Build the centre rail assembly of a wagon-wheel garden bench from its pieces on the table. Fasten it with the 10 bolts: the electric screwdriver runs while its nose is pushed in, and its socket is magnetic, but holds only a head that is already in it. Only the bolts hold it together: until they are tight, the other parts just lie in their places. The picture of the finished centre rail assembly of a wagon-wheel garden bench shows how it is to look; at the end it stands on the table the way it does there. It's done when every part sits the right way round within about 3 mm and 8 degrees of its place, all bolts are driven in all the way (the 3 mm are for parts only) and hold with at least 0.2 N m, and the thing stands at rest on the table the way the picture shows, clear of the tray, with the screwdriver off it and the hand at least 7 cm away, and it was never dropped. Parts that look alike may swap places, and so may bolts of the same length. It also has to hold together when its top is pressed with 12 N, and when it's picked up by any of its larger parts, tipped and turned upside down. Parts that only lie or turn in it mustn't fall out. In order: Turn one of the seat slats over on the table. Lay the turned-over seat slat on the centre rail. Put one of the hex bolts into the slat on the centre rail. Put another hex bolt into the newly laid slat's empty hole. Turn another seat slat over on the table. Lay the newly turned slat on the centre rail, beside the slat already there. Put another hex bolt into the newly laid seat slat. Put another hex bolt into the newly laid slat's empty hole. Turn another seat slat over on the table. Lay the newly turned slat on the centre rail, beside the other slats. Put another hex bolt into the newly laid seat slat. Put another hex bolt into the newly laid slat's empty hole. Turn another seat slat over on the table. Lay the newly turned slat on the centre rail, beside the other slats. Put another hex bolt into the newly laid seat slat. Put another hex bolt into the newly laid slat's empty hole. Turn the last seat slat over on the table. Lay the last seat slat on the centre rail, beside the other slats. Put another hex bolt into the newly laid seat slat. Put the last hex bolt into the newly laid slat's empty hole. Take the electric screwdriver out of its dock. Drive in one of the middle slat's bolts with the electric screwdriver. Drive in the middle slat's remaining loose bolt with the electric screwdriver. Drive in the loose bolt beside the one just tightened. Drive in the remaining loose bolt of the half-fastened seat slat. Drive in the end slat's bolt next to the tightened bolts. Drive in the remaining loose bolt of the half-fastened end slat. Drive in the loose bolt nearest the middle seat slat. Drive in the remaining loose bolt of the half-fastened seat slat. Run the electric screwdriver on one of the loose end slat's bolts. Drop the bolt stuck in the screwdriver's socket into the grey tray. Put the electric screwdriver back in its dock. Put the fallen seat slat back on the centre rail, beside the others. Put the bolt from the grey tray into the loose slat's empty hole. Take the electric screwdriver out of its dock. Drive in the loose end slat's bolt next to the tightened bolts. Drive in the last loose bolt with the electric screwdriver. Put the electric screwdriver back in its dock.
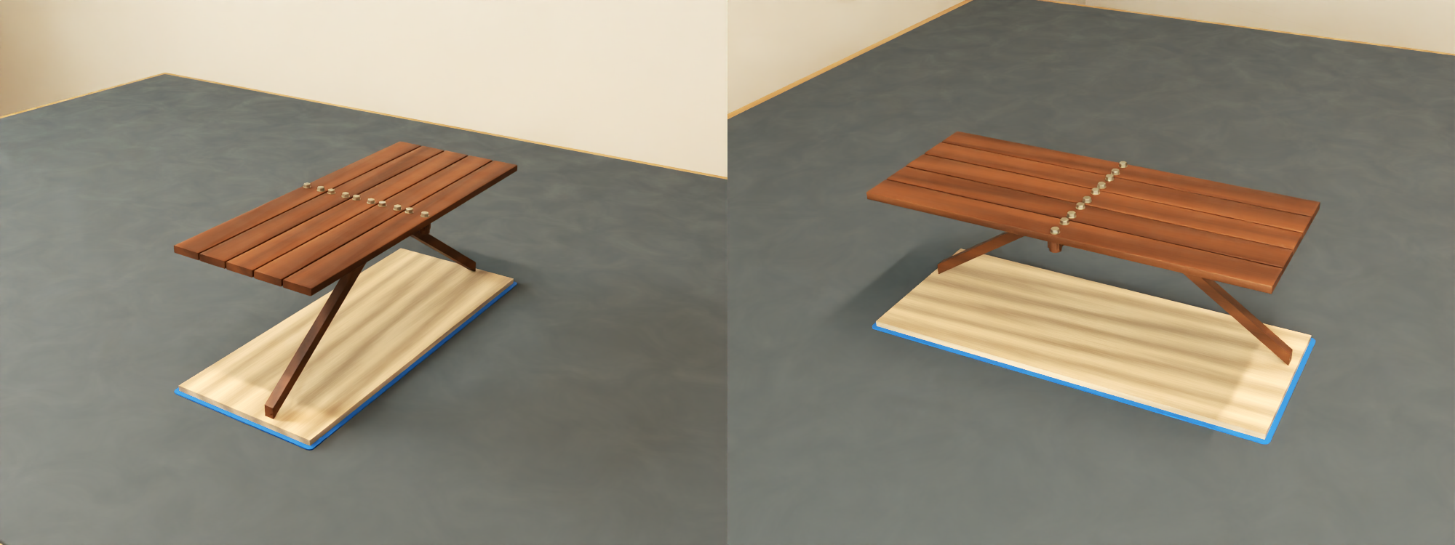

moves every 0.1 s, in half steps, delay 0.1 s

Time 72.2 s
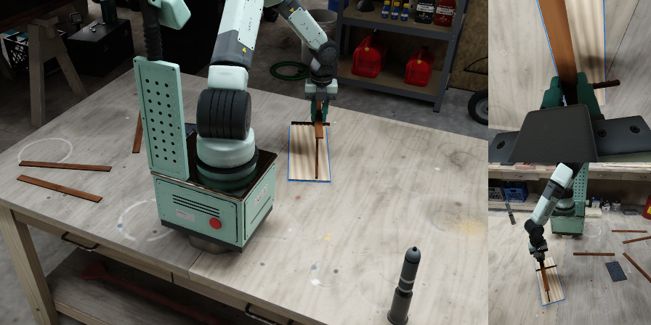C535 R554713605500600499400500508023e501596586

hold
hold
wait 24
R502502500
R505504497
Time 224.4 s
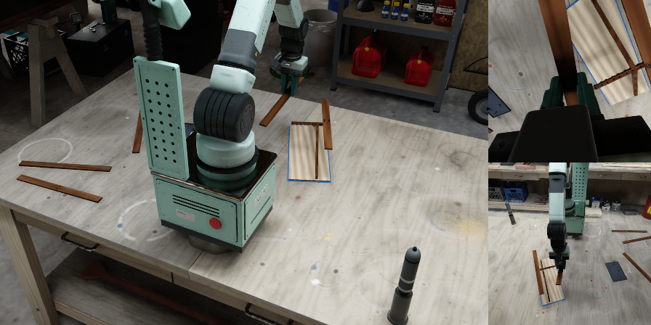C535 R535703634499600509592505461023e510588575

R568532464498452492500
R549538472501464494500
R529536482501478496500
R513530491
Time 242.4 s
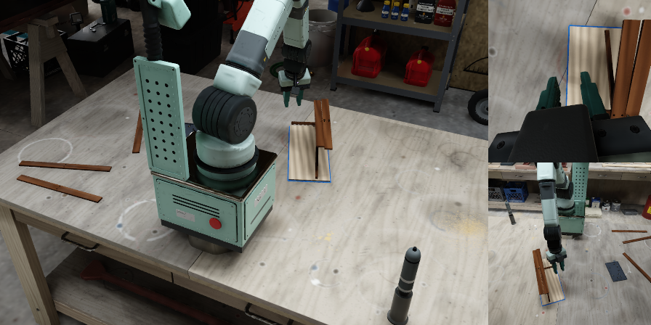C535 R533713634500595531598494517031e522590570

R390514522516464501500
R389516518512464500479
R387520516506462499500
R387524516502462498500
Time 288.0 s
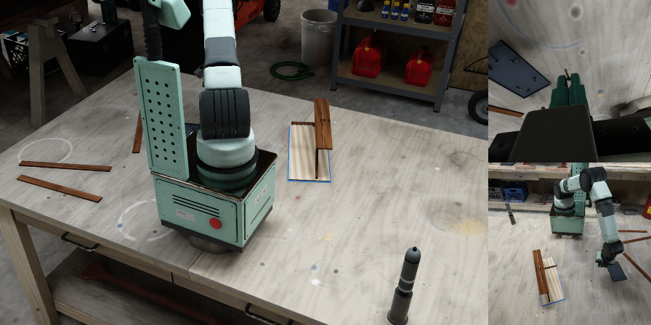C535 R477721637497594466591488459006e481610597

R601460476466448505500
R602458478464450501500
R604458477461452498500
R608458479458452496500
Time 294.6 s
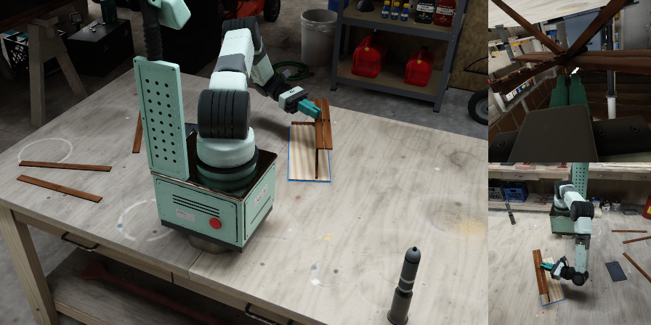C535 R555712615570512429571500570006e494642608

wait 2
R500502500
R500504500
R500506500
hold
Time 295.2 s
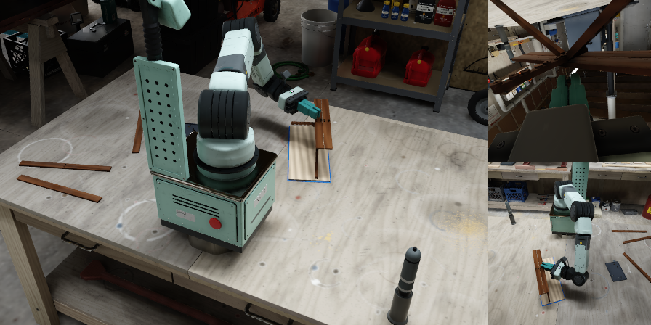C535 R555713615570512429571500570006e494643608

R500504500
hold
R500504500
hold
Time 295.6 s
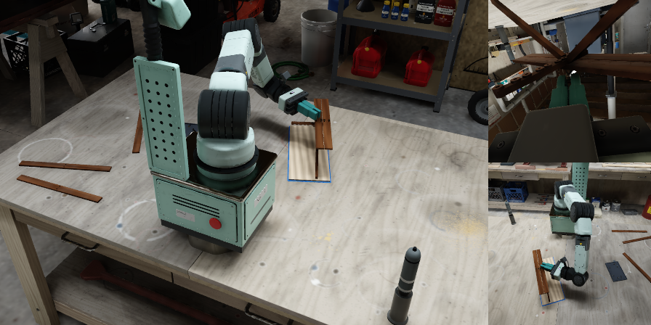C535 R555713615570512429571500570006e494644608

R500504500
R500506500
R500500500
hold
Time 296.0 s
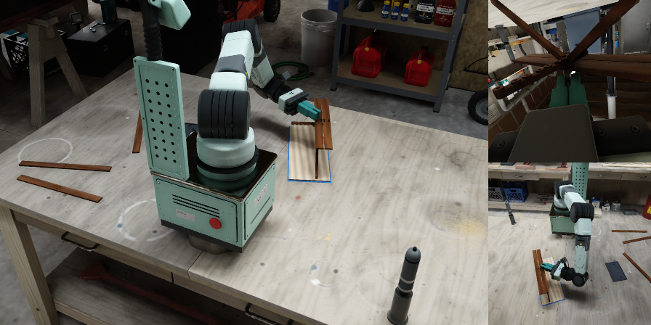C535 R555713615569511429571500570006e494644608

hold
hold
hold
hold
hold
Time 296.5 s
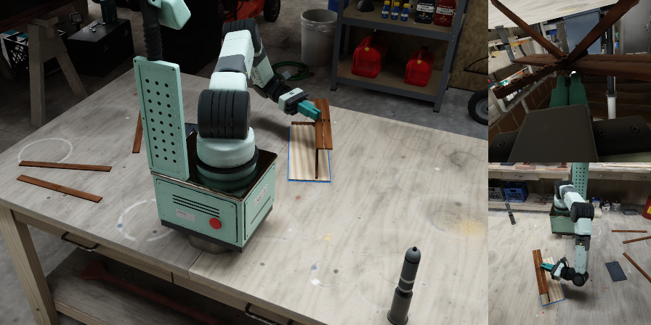C535 R555713615570512429571500570006e494644608

hold
hold
hold
hold
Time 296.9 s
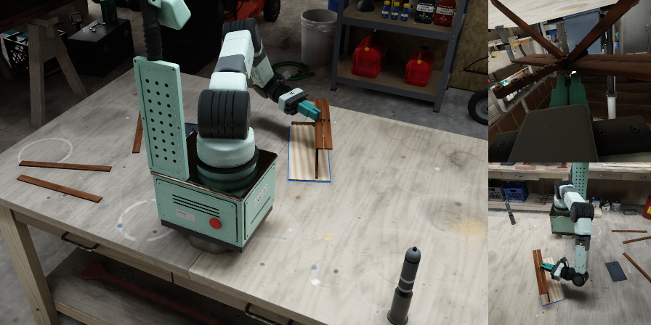C535 R555713615570512429571500570006e494644608

hold
hold
hold
hold
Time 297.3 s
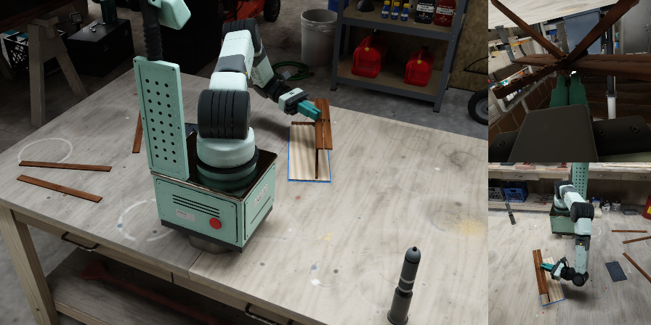C535 R555713615570512429571500570006e494644608

hold
hold
hold
hold
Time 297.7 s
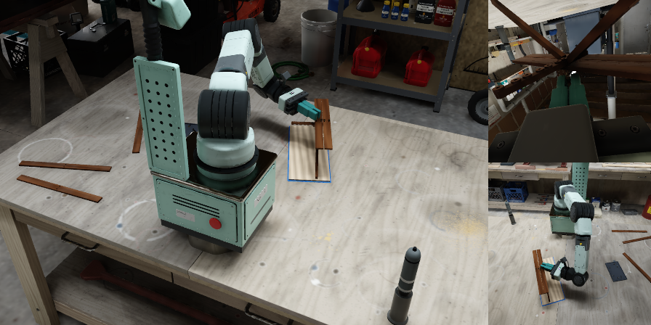C535 R555713615570512429571500570006e494644608

hold
hold
R500498500
R502496500
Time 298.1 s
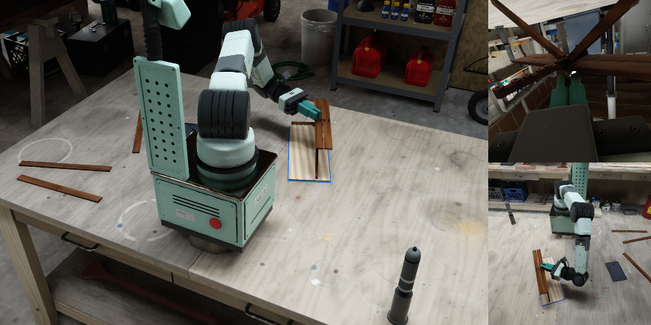C535 R555713615570512429571500570006e494644608

R502496500
hold
hold
R498500500
R498500500502500500500
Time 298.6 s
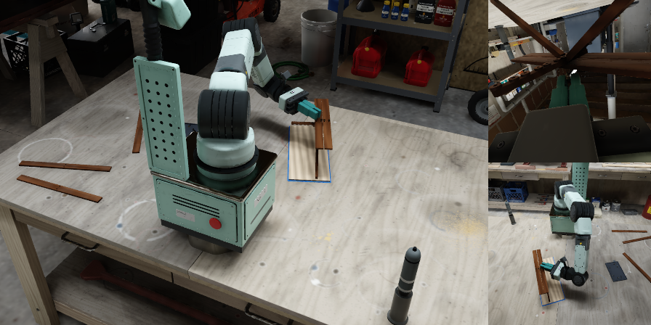C535 R555713615570512429571500570006e494643608

hold
hold
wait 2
R500502500
hold
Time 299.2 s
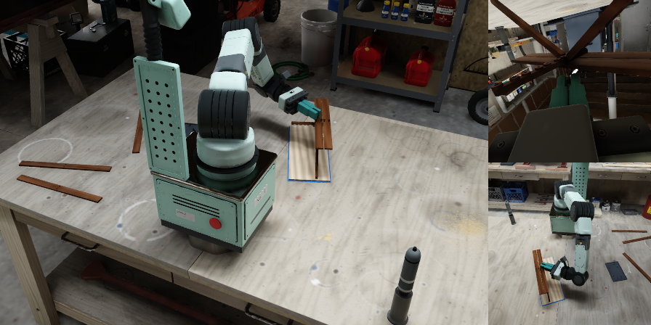C535 R555713615570513429571499570006e494643608

R500504502
hold
hold
R500502500
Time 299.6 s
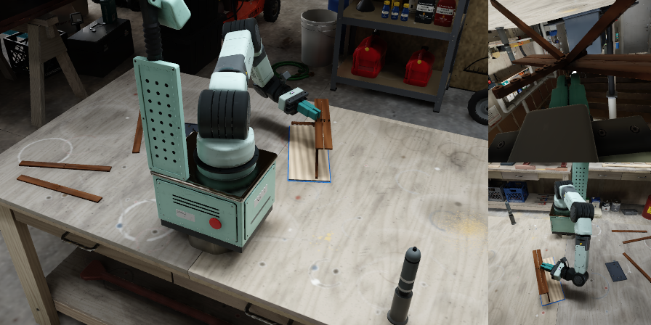C535 R555714615570513429571499570006e494644608

hold
R500504500
R500500500
hold
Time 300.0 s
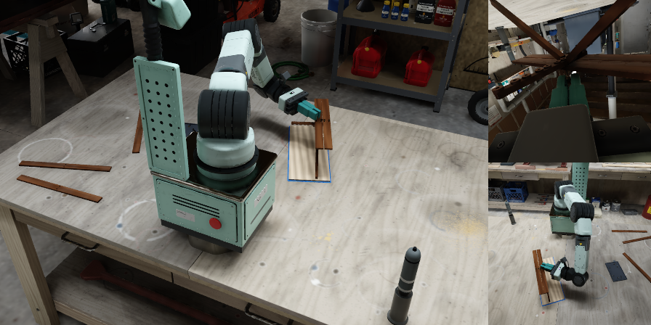C535 R555714615570512429571499570006e494644608

hold
hold
hold
hold
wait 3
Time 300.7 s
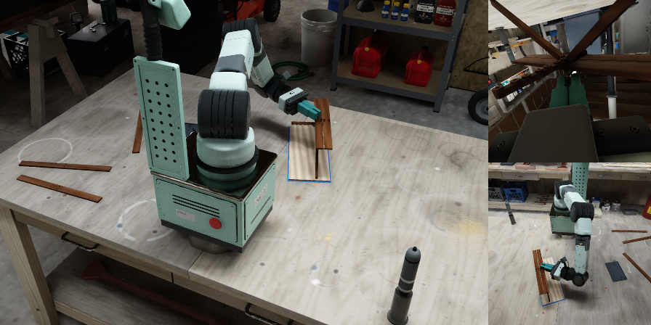C535 R555714615570513429571499570006e494644608

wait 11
R500498500
hold
R500498500
hold
hold
R500500498502498502500
hold
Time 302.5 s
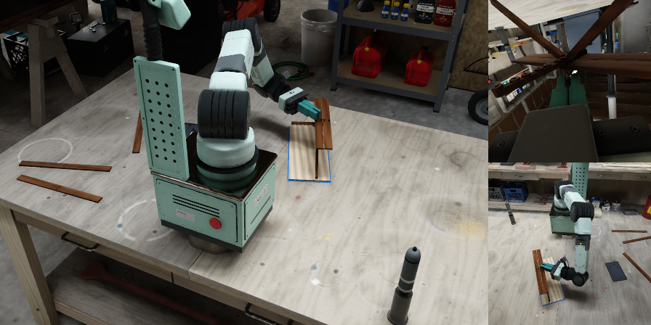C535 R555713615570513429571499570006e494643608

hold
hold
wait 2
R500502500
hold
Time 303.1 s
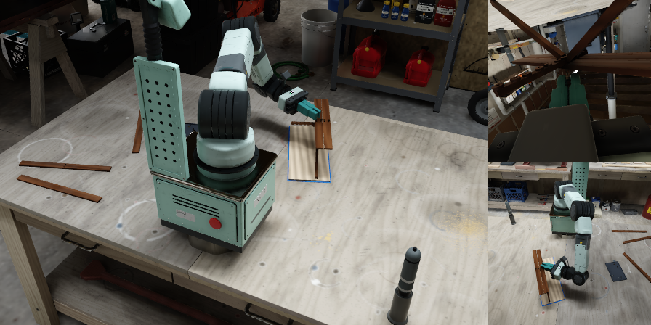C535 R555713615570514430571499571006e494642608

R500502502
R500502502
hold
R500504500
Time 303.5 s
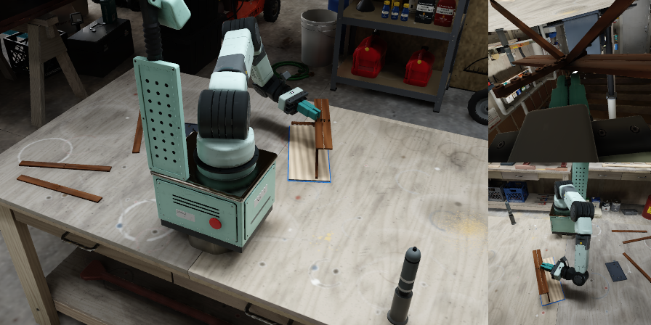C535 R555714615570514430571499571006e494643608

hold
R500500500
hold
hold
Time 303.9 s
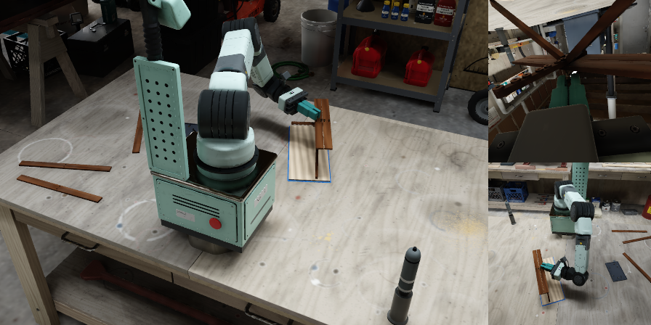C535 R555714615570513430571499571006e494643608

hold
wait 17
R500498500
R502496500
hold
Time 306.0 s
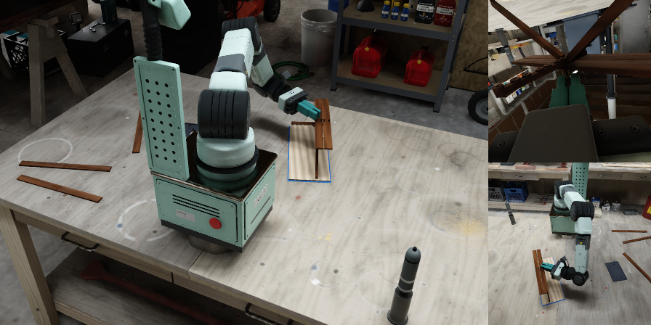C535 R555713615570514430571499571006e494643608

hold
R500500500500498502500
R500500502501498504500
hold
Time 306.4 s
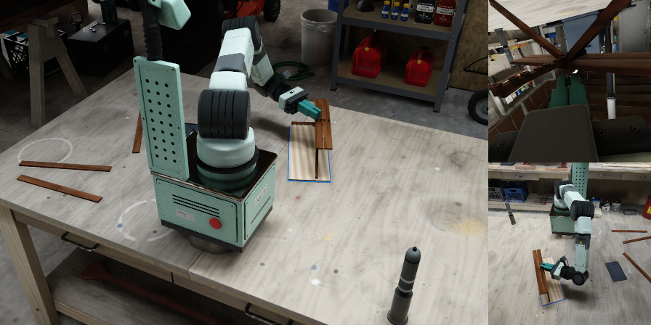C535 R555713615571514431570500571006e494642608

hold
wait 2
R500500498
R500502498
hold
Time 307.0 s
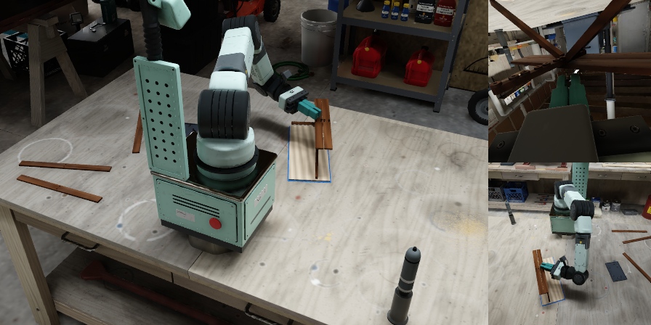C535 R555713615570515431570500571006e494641607

R500504500
hold
R500502500
R500502502
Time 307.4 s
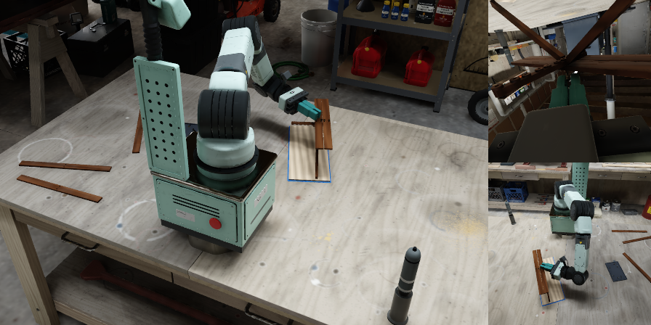C535 R555714615570515431570500571006e494642608

hold
R500502500
R500504500
hold
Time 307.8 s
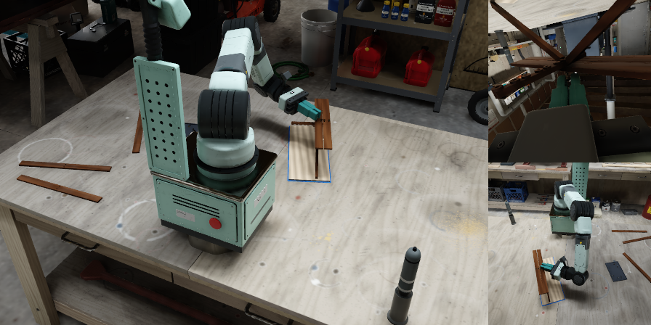C535 R555714615570515431570500571006e494642608

R500502500
R502500498500500502500
R501500496503500504500
hold
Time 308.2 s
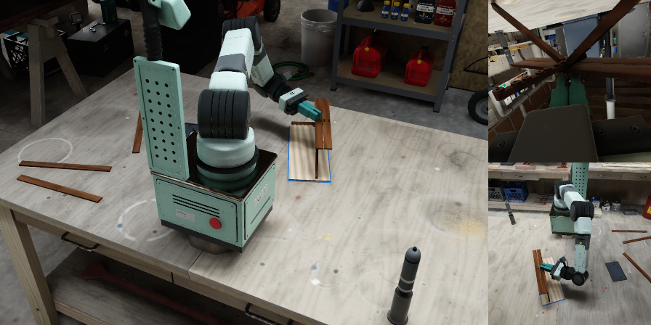C535 R555714615570516431570501571006e495642608

hold
hold
hold
hold
